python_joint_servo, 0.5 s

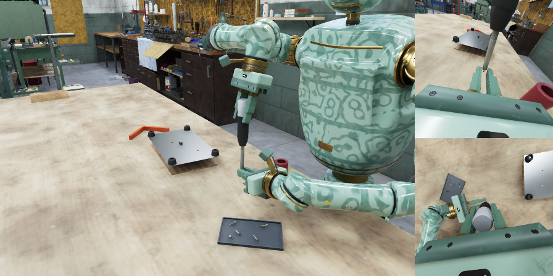R joints 113 13 -88 99 122 -112 122, 503 3 994, 26 0 -96, 0 -100 0, 31. L joints 42 29 -44 89 131 -64 119, 499 14 830, 1 -98 -20, -100 -1 0, 12. Torso joints 239. Base. Camera 958 655 1251, -44 -82 -37, -88 48 -2
right.servo_j([1.976, 0.224, -1.539, 1.729, 2.131, -1.949, 2.135])
right.gripper.move(0.031)
left.servo_j([0.733, 0.504, -0.765, 1.549, 2.289, -1.118, 2.080])
left.gripper.move(0.012)
torso.move(0.239)
base.move(0.000, 0.000, 0.000)

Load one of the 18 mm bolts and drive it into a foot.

right.servo_j([1.985, 0.234, -1.511, 1.729, 2.163, -1.987, 2.143])
right.gripper.move(0.000)
left.servo_j([0.754, 0.548, -0.748, 1.568, 2.277, -1.173, 2.017])
